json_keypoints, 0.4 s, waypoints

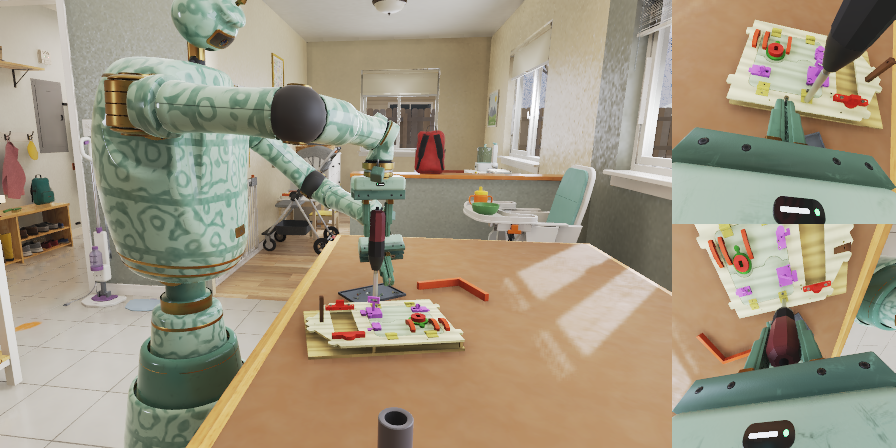R 483 -39 198, 0 0 -100, -96 -26 0, 34. L 511 17 67, 24 -77 -59, -96 -26 -6, 2. Base. Camera 536 -992 410, -15 97 -20, 99 15 0
{"right": {"points": [483.4, -38.6, 317.7, 509.6, -32.0, 197.7, 457.3, -46.2, 197.7]}, "left": {"points": [481.8, 109.0, 138.4, 500.1, 13.9, 66.7, 521.1, 19.5, 67.9]}, "base": [0.0, 0.0, 0.000]}

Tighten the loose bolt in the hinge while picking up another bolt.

{"right": {"points": [483.8, -39.0, 312.2, 504.9, -34.1, 192.1, 462.1, -45.8, 192.3]}, "left": {"points": [490.2, 82.6, 113.7, 513.6, -13.5, 44.9, 532.4, -6.8, 44.8]}}
